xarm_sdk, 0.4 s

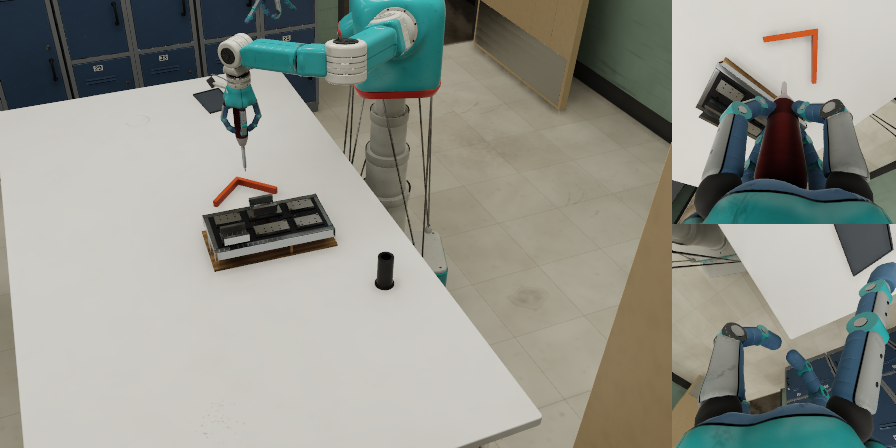R 378 -279 254, 0 0 -100, 60 -80 0, 13, tips 0 -13 111, 94 0 110, 0 13 111, -92 0 112. L 427 426 247, 1 -1 -100, 22 -97 1, 26, tips 0 20 122, 19 0 122, 0 -19 122, -18 0 122. Base. Camera 239 2112 1233, -3 -79 -61, -100 3 1
right.set_servo_cartesian([378.4, -279.1, 253.9, -179.8, -0.2, 36.6])
right.set_gripper_position(86)
right.move_thumb(0.0, -13.0, 111.3)
right.move_index(94.5, 0.0, 110.1)
right.move_middle(0.0, 13.1, 111.2)
right.move_ring(-92.2, 0.0, 112.0)
left.set_servo_cartesian([426.5, 426.3, 247.2, 179.5, -0.6, 13.0])
left.set_gripper_position(173)
left.move_thumb(0.0, 20.3, 122.0)
left.move_index(19.1, 0.0, 122.0)
left.move_middle(0.0, -18.8, 121.8)
left.move_ring(-17.9, 0.0, 121.6)
base.move(0.0, 0.0, 0.0)

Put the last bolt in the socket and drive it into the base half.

right.set_servo_cartesian([378.5, -279.3, 253.9, -179.9, -0.2, 36.7])
right.set_gripper_position(90)
right.move_thumb(0.0, -13.6, 111.2)
right.move_index(97.5, 0.0, 107.1)
right.move_middle(0.0, 13.7, 111.1)
right.move_ring(-95.3, 0.0, 109.0)
left.set_servo_cartesian([455.5, 512.2, 243.8, 179.5, -1.3, 21.9])
left.set_gripper_position(73)
left.move_thumb(0.0, -8.5, 102.2)
left.move_index(-19.9, 1.0, 89.0)
left.move_middle(2.0, 19.2, 90.9)
left.move_ring(18.1, 1.0, 93.6)
base.move(-0.3, 0.0, 0.0)
